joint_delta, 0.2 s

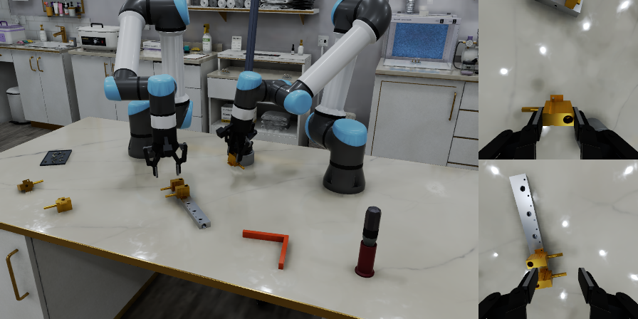R joints 26 5 119 125 90 -11, 421 -97 124, 1 1 -100, 60 -80 0, 60. L joints 45 -10 139 135 79 17, 183 42 114, -6 -20 -98, -48 -85 21, 42. Camera 1453 546 674, -86 -33 -39, -36 93 1

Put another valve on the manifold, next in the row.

R468499499503501533499 L495508464464506422490
